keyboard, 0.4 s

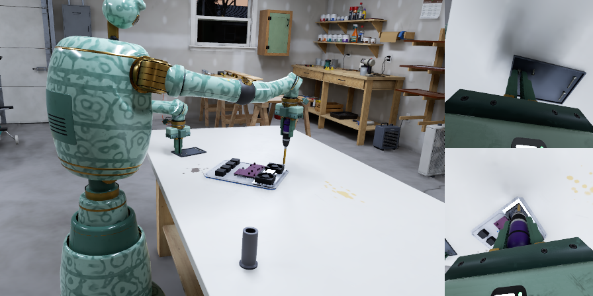R 287 381 1546, 0 100 1, 70 1 -71, 32. L -195 542 1757, 0 100 0, 78 0 63, 7. Base. Camera 557, 1 28 96, 100 -4 0

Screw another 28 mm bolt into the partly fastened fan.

R> a1 f1 s1 x32
